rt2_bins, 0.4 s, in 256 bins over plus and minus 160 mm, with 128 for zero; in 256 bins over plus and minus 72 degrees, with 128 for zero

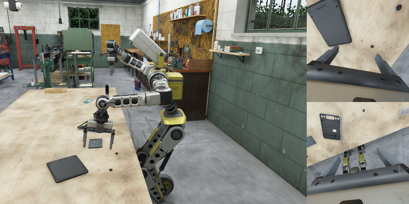R 377 -143 1118, 0 0 -100, 0 -100 0, 110. L 366 599 889, 13 11 -98, -98 -11 -15, 110. Base. Camera 171 1607 1395, -6 -96 -28, -100 6 2

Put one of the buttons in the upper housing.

0 128 128 128 128 128 128 0 91 133 130 119 138 132 0 128 128 128
